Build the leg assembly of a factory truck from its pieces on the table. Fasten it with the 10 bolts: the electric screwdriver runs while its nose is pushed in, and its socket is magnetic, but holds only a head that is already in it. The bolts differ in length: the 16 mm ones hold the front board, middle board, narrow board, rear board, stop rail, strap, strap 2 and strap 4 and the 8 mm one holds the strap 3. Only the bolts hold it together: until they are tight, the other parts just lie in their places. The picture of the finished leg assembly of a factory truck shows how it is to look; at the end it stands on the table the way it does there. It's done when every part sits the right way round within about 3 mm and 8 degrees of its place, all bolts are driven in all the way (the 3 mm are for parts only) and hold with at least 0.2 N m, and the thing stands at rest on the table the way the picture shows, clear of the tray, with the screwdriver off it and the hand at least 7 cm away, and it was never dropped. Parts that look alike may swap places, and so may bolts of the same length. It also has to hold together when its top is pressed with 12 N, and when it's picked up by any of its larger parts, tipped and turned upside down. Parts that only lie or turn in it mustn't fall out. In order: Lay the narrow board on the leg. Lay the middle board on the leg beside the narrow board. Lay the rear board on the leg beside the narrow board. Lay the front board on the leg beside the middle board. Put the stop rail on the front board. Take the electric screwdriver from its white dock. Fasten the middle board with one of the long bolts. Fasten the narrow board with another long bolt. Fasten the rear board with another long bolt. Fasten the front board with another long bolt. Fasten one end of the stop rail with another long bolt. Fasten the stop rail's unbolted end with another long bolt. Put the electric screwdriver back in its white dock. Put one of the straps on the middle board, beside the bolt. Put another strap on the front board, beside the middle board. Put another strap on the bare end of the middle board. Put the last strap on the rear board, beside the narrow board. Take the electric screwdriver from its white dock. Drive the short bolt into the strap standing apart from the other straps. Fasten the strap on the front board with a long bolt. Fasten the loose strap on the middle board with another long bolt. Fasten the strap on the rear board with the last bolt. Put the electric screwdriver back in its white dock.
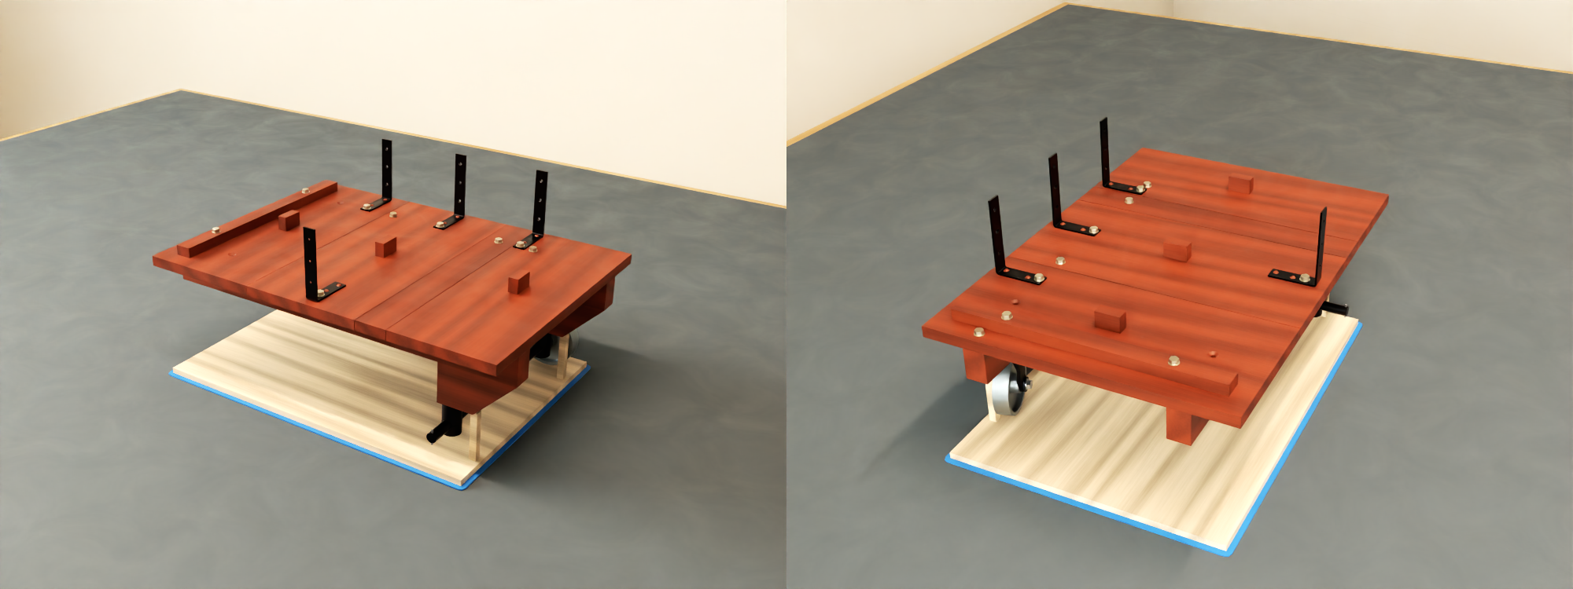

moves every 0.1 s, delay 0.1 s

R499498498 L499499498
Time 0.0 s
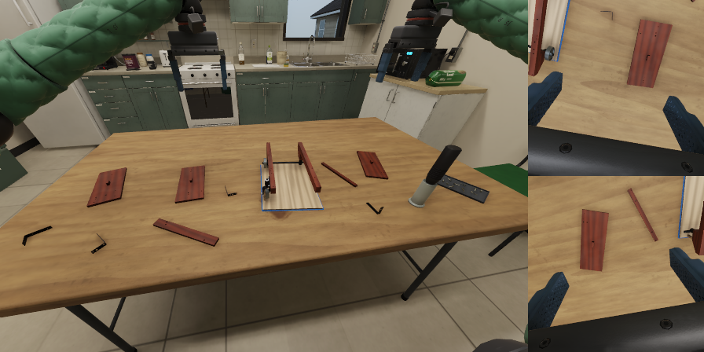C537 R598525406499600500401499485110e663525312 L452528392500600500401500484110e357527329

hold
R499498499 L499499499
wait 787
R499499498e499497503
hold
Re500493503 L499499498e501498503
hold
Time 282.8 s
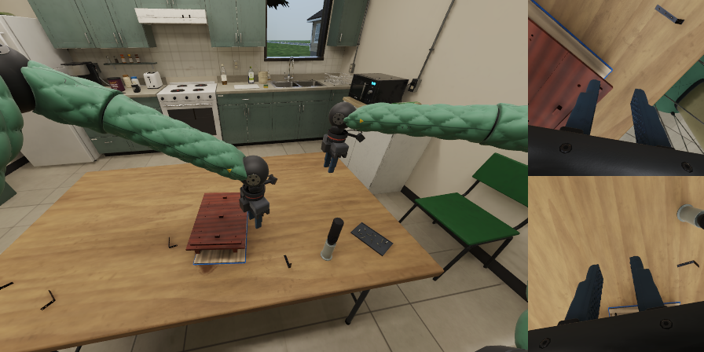C537 R565605407499600499515499401035e658535321 L491626354499600500561501420040e382509337

R538500528500500500505 L542484498501469499505
R528512520500500500500 L542484499501469500500
R517522511 L544484499500469500504
R507521504 L543485499500468500500e545492508
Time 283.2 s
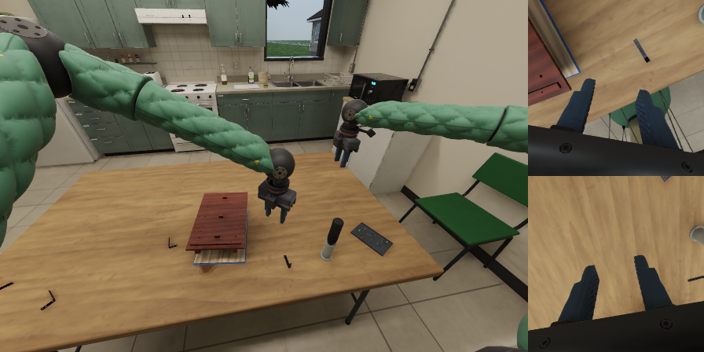C537 R578610416499600499515499401040e659538320 L509620354499600500589501455049e399504340

R502515500e495504507 L543486498500468500505
R499505499 L543486498501469499500
L543486499501470499505
R498498498 L543488499500469500500
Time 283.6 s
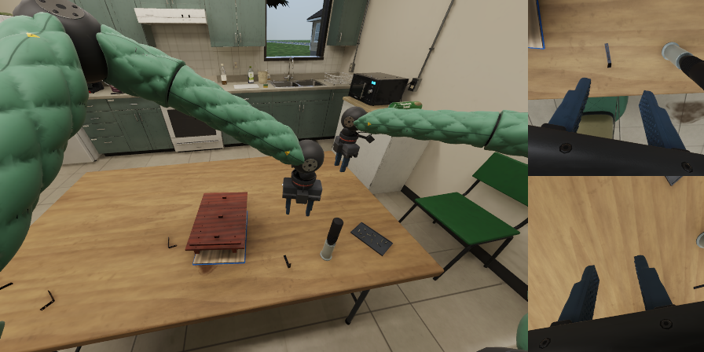C537 R578614417499600499515499401040e659538320 L528614354499600500600501499059e417498341

L544489499500469500506
L545491499500469500500
L545495498501470500505
L543502499501470500500e551501498
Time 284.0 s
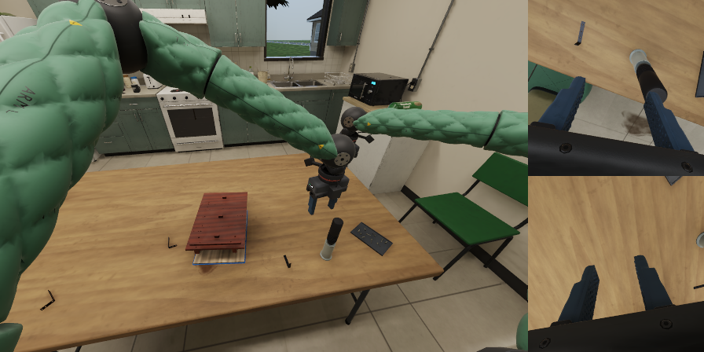C537 R578614417500600499515499401040e658538320 L547612354499600500591501542070e437494340

L538508499501471499500
L526515499500475499500
L515519499500481499500
L506518499500488500500
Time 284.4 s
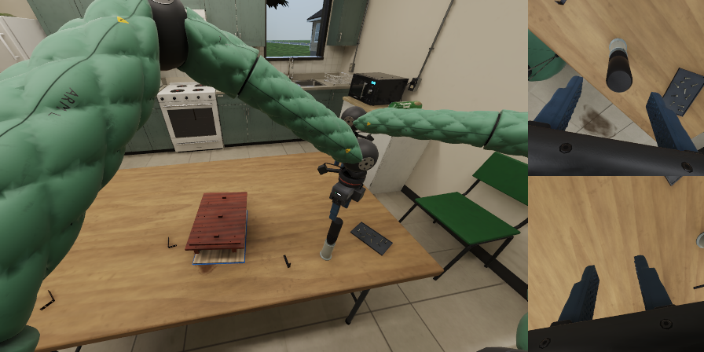C537 R577614417499600499515499401040e658538320 L558617354499600499570501572070e451495339

L501513499500494500500
L499506499
hold
hold
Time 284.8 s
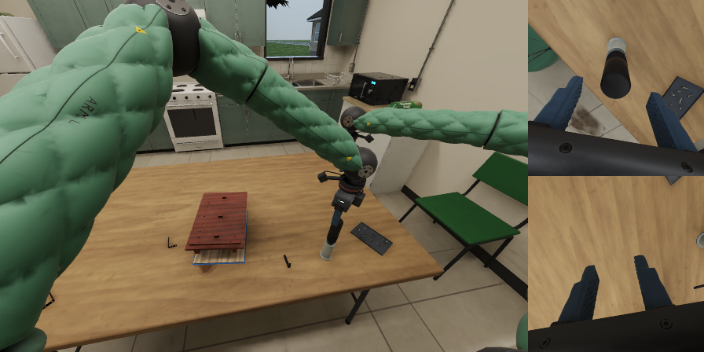C537 R578614417500600499515499401040e658538320 L559621354499600499565501576070e454496339

hold
hold
hold
hold
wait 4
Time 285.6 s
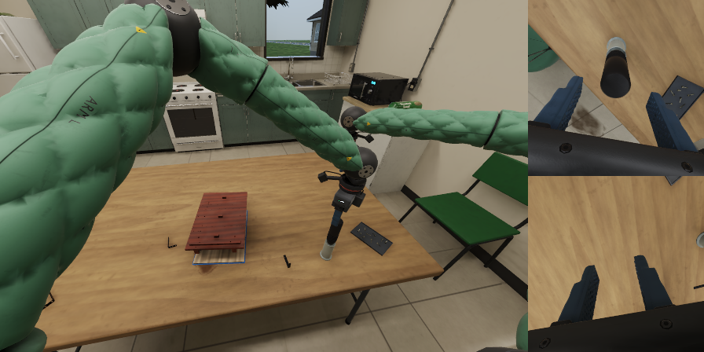C537 R578614417500600499515499401040e658538320 L559621354499600499566501575070e454496339

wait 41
L499501498501500500497
L499507498
L499516498500500500490e505521509
L499528499e500539517
L499537499500500500493e499549520
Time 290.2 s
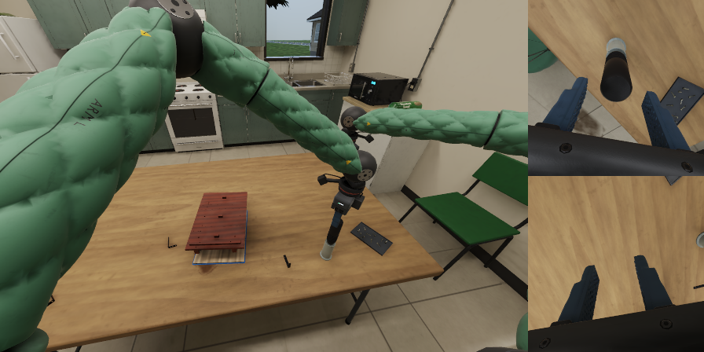C537 R578614417500600499515499401040e658538321 L559626354499600500566501575060e455502342

L499538499e497554520
L499534498501500500497e500546516
L499525498
L499515498e500528508
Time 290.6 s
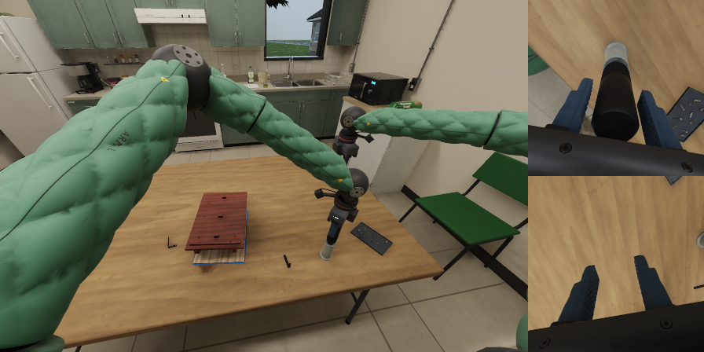C537 R578614416500600499515499401040e658538320 L559642353499600500566501575050e454517347

hold
L499501498
hold
L499499499500500500460
